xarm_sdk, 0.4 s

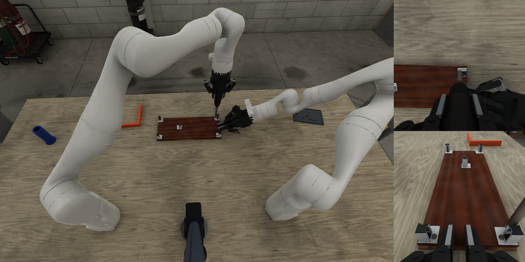R 440 -159 37, 0 87 -50, 100 0 0, 13. L 511 -132 181, 0 0 -100, 0 -100 0, 28. Camera -90 -4 813, 55 -3 -84, -5 -100 0
right.set_servo_cartesian([440.2, -158.7, 36.9, 179.9, -60.3, 90.1])
right.set_gripper_position(129)
left.set_servo_cartesian([510.8, -131.6, 180.6, -179.9, 0.1, 0.1])
left.set_gripper_position(280)

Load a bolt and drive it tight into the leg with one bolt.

right.set_servo_cartesian([440.3, -158.6, 34.1, 180.1, -59.9, 90.0])
left.set_servo_cartesian([510.4, -129.7, 181.8, -180.0, 0.1, 0.0])
left.set_gripper_position(4)
